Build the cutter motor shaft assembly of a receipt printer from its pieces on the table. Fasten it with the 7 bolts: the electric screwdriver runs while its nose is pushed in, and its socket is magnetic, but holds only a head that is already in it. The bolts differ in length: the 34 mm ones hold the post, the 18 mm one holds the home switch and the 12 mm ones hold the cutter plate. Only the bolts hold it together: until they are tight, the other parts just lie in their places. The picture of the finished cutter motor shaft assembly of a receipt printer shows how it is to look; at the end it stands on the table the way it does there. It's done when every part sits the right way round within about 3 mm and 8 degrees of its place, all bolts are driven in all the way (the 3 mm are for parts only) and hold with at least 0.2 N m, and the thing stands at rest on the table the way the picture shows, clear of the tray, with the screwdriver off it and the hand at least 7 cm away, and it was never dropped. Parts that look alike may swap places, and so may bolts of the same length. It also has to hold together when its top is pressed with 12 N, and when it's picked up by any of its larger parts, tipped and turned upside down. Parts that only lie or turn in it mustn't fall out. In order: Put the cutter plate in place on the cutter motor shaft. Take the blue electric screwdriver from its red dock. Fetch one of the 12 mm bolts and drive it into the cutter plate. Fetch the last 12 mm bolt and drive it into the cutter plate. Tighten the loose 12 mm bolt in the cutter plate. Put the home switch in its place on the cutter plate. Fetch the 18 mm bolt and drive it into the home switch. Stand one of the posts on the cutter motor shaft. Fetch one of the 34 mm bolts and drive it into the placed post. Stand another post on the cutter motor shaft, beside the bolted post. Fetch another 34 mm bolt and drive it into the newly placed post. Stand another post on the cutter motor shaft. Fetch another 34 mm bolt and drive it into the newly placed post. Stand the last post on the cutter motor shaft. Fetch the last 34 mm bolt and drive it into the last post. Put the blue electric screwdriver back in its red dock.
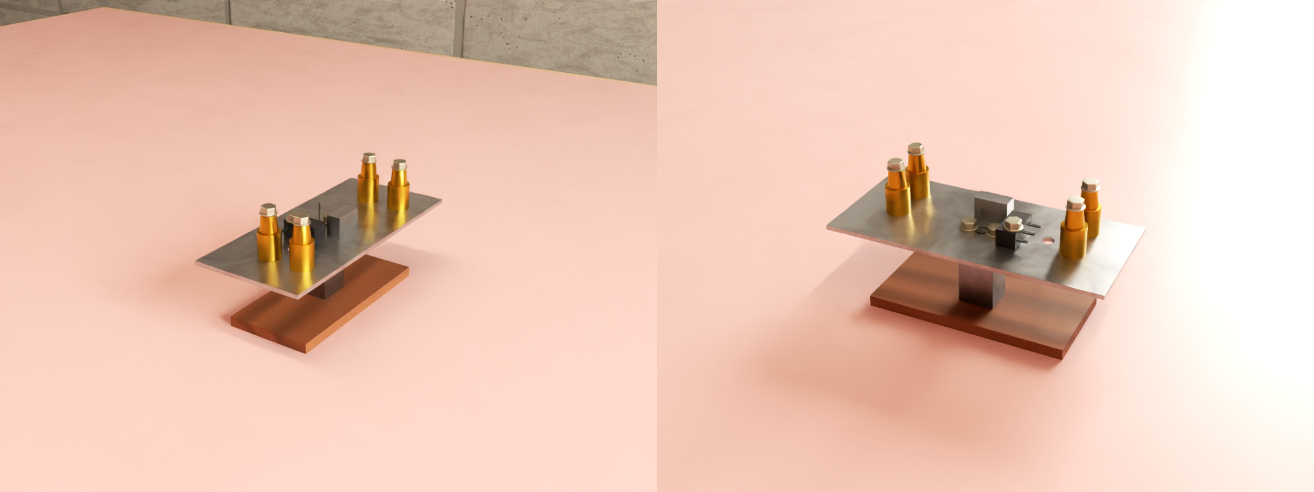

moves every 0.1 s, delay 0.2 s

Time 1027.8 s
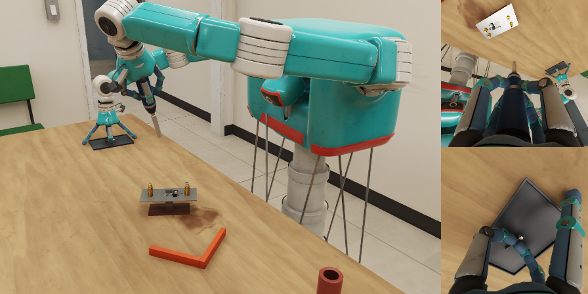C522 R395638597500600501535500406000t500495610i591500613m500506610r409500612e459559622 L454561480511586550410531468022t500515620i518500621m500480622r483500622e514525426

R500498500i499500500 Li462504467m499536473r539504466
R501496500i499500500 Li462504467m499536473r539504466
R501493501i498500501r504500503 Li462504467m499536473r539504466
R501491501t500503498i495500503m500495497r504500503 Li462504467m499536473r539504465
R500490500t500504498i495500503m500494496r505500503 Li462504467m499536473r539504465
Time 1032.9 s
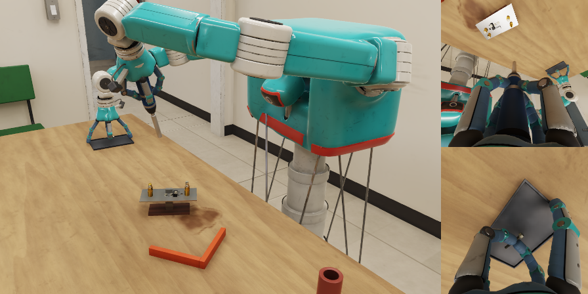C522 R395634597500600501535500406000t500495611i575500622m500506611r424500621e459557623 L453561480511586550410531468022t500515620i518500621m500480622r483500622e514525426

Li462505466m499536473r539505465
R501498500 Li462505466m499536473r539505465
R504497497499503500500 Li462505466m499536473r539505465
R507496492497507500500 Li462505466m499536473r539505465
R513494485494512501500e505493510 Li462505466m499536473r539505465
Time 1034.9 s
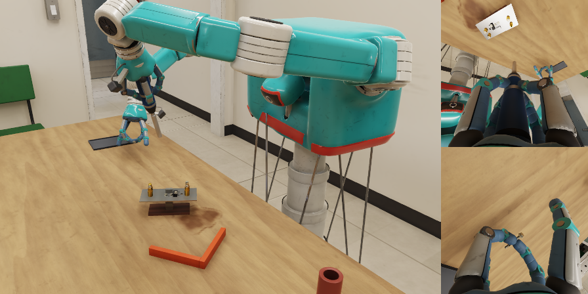C522 R425623556492587452430460440000t500495611i575500622m500506611r424500621e469551639 L453560480511586550410531468022t500515620i518500621m500480622r483500622e514525426

R523490474488518489500 Li462505466m499536473r539505465
R522491473487518488500 Li462505466m499536473r539505465
R522492473487518488500 Li462505466r539505465
R522491473487517487500 Li462505466r539505465
R522491473487516486500 Li462505466r539505465
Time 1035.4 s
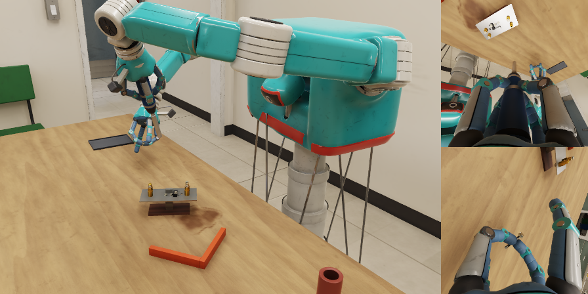C522 R437619541489576436408468477000t500495611i575500622m500506611r424500621e470554639 L453561480511586550410531468022t500515620i518500621m500480622r483500622e514525426

R522491473487515486500 Li462505466r539505465
R521491473487515485500e504526494 Li462505466r539505465
R521491473487514485500 Li462505466r539505465
R521492473487514485500 Li462505466r539505465
R521492474487513484500 Li462505466r539505465
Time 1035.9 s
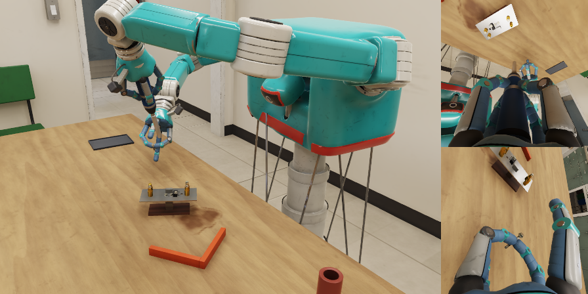C522 R448614526487562423401492511000t500495611i575500622m500506611r424500621e472566637 L453561480511586550411531468022t500515620i518500621m500480622r483500622e514525426

R517495475489510486500 Li462505466r539505465
R511500476492507490500m500491493 Li462505466r539505465
R505503480495504495500 Li462505466r539505465
R501504486 Li462505466r539505465
R500503493 Li462505466r539505465
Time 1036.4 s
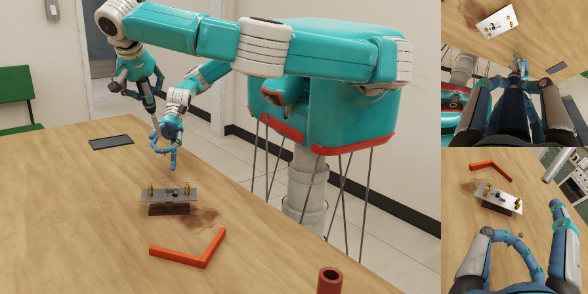C522 R457613512485550415406520528000t500495611i575500622m500506611r424500621e478586630 L453561480511586550410531467022t500515620i518500621m500480622r483500622e514525426

R501500498 Li462505466r539505465
Li462505466r539505465
Li462505466r539505465
Li462505466r539505465
Li462505466r539505465
Li462505466r539505465
Li462505466r539505465
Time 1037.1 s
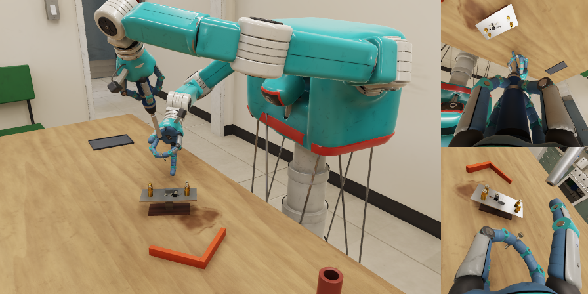C522 R456614509485549414406520528000t500495611i575500622m500506611r424500621e478590626 L453561480511586550410531467022t500515620i518500621m500480622r483500622e514525426

Li462505466r539505465
Li462505466r539505465
Li462505466r539505465
Li462505466m499536474r539505465
Li462505466r539505465
Li462505466r539505465
Li462505466r539505465
Li462505466r539505465
Li462505466r539505465
Li462505466r539505465
Li462505466r539505465
Li462505466m499535474r539505465
Li462505466m499535474r539505465
Li462505466m499535474r539505465
Li462505466m499535474r539505465
Li462505466m499535474r539505465
Li462505466m499535474r539505465
Li462505466m499535474r539505465
Li462505466m499535474r539505465
Li462505466m499535474r539505465
Li462505466m499535474r539505465
Li462505466m499535474r539505465
Li462505466m499535474r539505465
L501499501500499500500i462505466m499535474r539505465
L501503503500496498500i462505466m499535474r539505465
L502509506499493496500i462505466m499535474r539505465
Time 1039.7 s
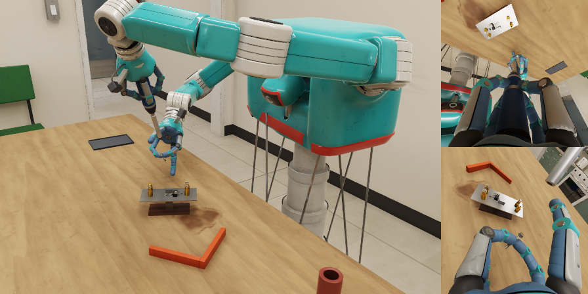C522 R456614509485549414406520528000t500495611i575500622m500506611r424500621e478590626 L453561480511586550410531467022t500515620i518500621m500480622r483500622e514525426

L503515509499489494500i462505466m499535474r539505465
L503518509498487492500i462505466m499535474r539505465
L502518508498487492500i462505466m499535474r539505465
L502515508499490494500i462505466m499535474r539505465
L502510506500494497500i462505466m499535474r539505465
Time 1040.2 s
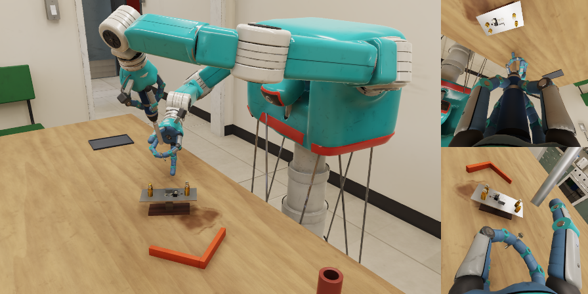C522 R456614509485549414406520528000t500495611i575500622m500506611r424500621e478590626 L454568483511586550420538453022t500515620i518500621m500480622r483500622e514528426

R501498500 L502505503i462505466m499535474r539505465
Li462505466m499535474r539505465
L501498501i462505466m499535474r539505465
Li462505466m499535474r539505465
Li462505466m499535474r539505465
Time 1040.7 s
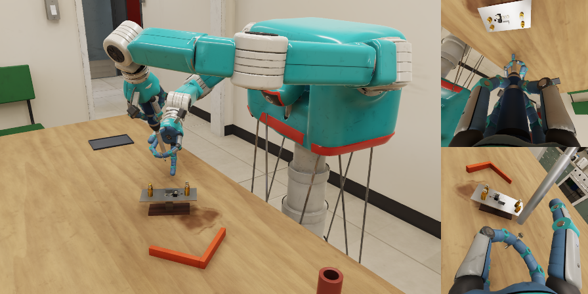C522 R456614509485549414406520528000t500495611i575500622m500506611r424500621e478590626 L455574486511585551427542446022t500515620i518500621m500480622r483500622e513530426

Lt500474481i462505466m499535474r539505465
Li462505466m499535474r539505465
L501497500i462505466m499535474r539505465
Li462505466m499535474r539505465
Li462505466m499535474r539505465
Li462505466m499535474r539505465
Li462505466m499535474r539505465
Li462505466m499535474r539505465
Li462505466m499535474r539505465
Li462505466m499535474r539505465
Li462505466m499535474r539505465
Li462505466m499535474r539505465
Li462505466m499535474r539505465
Li462505466m499535474r539505465
Li462505466m499535474r539505465
Li462505466m499535474r539505465
Li462505466m499535474r539505465
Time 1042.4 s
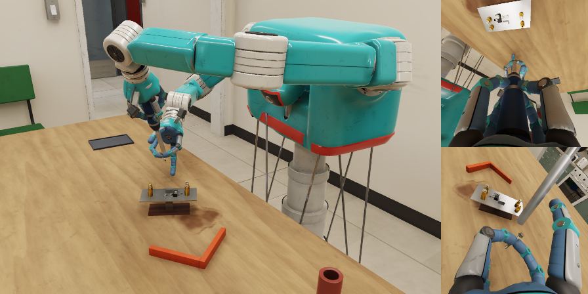C522 R456614509485549414406520528000t500495611i575500622m500506611r424500621e478590626 L454574486511585551427541446022t500515620i518500621m500480622r483500622e513530426

Li462505466m499535474r539505465
Li462505466m499535474r539505465
Li462505466m499535474r539505465
Li462505466m499535474r539505465
Li462505466m499535474r539505465
Li462505466m499535474r539505465
Li462505466m499535474r539505465
Li462505466m499535474r539505465
Li462505466m499535474r539505465
Li462505466m499535474r539505465
Li462505466m499535474r539505465
Li462505466m499535474r539505465
Li462505466m499535474r539505465
Li462505466m499535474r539505465
Li462505466m499535474r539505465
Li462505466m499535474r539505465
Li462505466m499535474r539505465
Li462505466m499535474r539505465
L499498501i462505466m499535474r539505465
L496498503500499500500i462505466m499535474r539505465
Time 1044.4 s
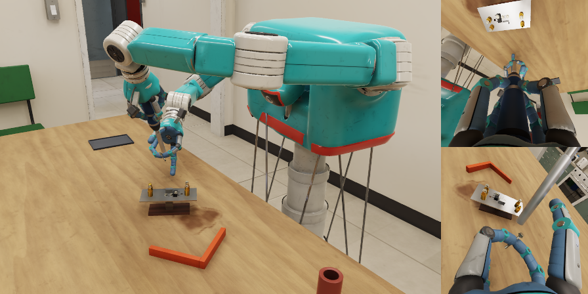C522 R456614509485549414406520528000t500495611i575500622m500506611r424500621e478590626 L454574486511585551427541446022t500515620i518500621m500480622r483500622e513530426

L495499504i462505466m499535474r539505465
L496500504i462505466m499535474r539505465
L497501504i462505466m499535474r539505465
L499500503i462505466m499535474r539505465
L500500503i462505466m499535474r539505465
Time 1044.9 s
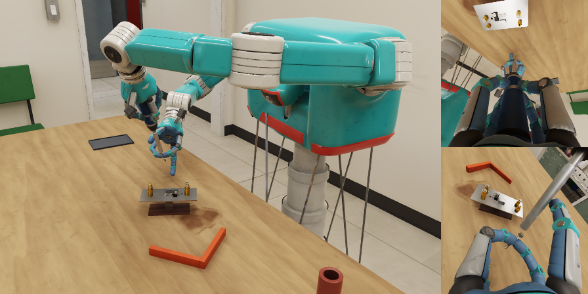C522 R456614509485549414406520528000t500495611i575500622m500506611r424500621e478590626 L452575487510585551428542445022t500515620i518500621m500480622r483500622e512531428

L501500502i462505466m499535474r539505465
L502500501i462505466m499535474r539505465
L502499501i462505466m499535474r539505465
Li462505466m499535474r539505465
L501498501i462505466m499535474r539505465
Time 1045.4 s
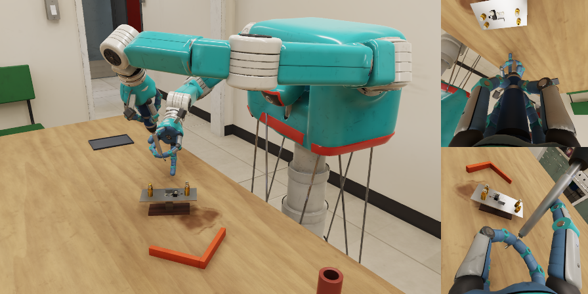C522 R456614509485549414406520528000t500495611i575500622m500506611r424500621e478590626 L452576489510585551427542445022t500515620i518500621m500480622r483500622e512532430

L500498501i462505466m499535474r539505465
Li462505466m499535474r539505465
Li462505466m499535474r539505465
L500498501i462505466m499535474r539505465
R501497500 Li462505466m499535474r539505465
Li462505466m499535474r539505465
